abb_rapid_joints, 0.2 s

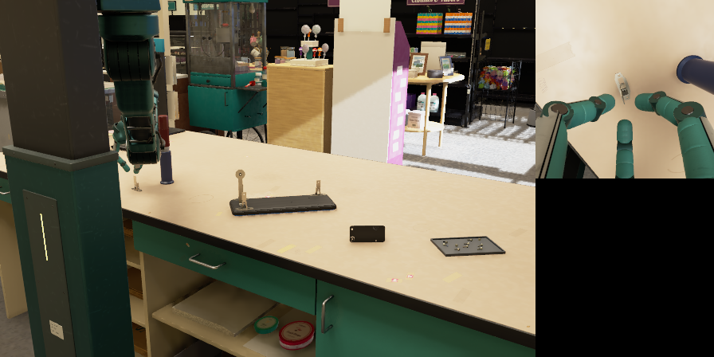R joints -45 35 86 37 -105 113, 393 395 79, 12 2 -99, 58 -81 5, 27, tips 0 -21 152, 19 11 153, -19 11 152. Torso joints 591. Base. Camera -728 -957 543, 78 56 -28, 58 -81 -1
MoveAbsJ [-45.4,35.1,86.3,36.8,-104.6,112.7], vmax, fine, tool0;
g_MoveTo 27.1;
Set_thumb [0.0,-21.5,152.3];
Set_index [19.1,11.0,152.5];
Set_middle [-19.1,11.0,152.4];
Set_torso [590.5];
Set_base [0.0,0.0,0.0];

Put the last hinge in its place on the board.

MoveAbsJ [-44.0,36.7,82.4,39.3,-103.0,118.9], vmax, fine, tool0;
g_MoveTo 27.0;
Set_thumb [0.0,-21.3,153.2];
Set_index [19.4,10.6,152.5];
Set_middle [-19.2,11.5,152.5];
Set_base [-0.1,0.0,0.0];
